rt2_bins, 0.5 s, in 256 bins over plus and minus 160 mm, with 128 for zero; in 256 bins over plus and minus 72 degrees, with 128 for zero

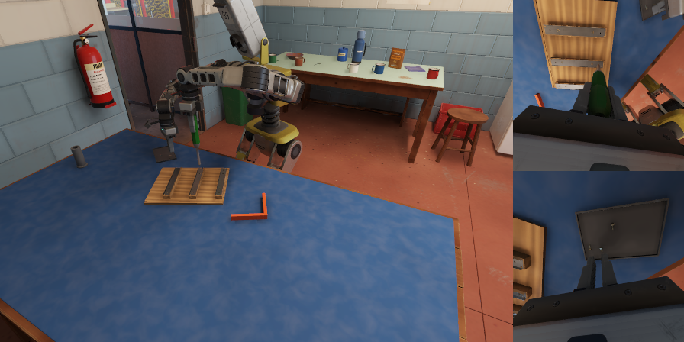R 395 -230 44, 6 7 -100, -25 -97 -8, 12. L 393 6 234, 0 0 -100, -83 -56 -1, 28. Base. Camera 977 959 734, -59 -60 -55, -71 70 -1

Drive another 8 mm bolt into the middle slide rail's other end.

0 126 126 126 123 133 121 228 128 128 128 128 128 128 255 128 128 128
